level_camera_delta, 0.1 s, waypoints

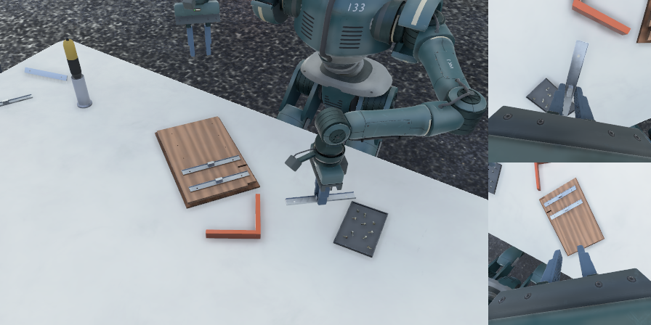R -110 649 1119, 5 95 -30, -99 1 -14, 30. L 185 829 770, 0 100 0, -14 0 99, 18. Base. Camera 1692, 0 68 73, 100 -1 0

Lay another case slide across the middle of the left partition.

R500500500500501500500 L500499501500501501496 B492465510
